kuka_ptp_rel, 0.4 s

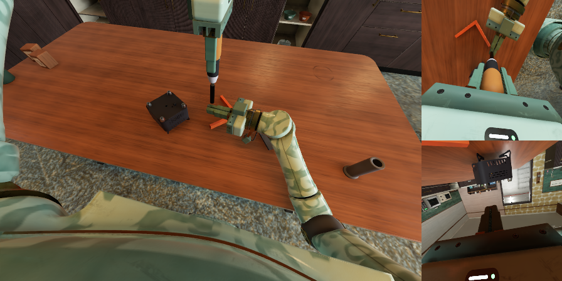R joints 32 7 -32 103 -119 62 110, 487 92 133, 17 98 -10, -98 17 -3, 3. L joints 127 25 -93 95 152 -119 21, 493 88 291, 0 1 -100, -100 0 0, 34. Torso joints 226. Base. Head 14 60. Camera 181 16 482, 48 12 -87, 24 -97 0

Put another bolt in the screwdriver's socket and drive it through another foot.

R: PTP_REL {A1 -0.21, A2 -0.50, A3 0.13, A4 -0.32, A5 0.42, A6 -0.08, A7 0.39}
R: GRIP(0.0)
L: PTP_REL {A1 0.00, A2 0.05, A3 0.01, A4 0.03, A5 -0.01, A6 0.00, A7 -0.01}
L: GRIP(0.4)
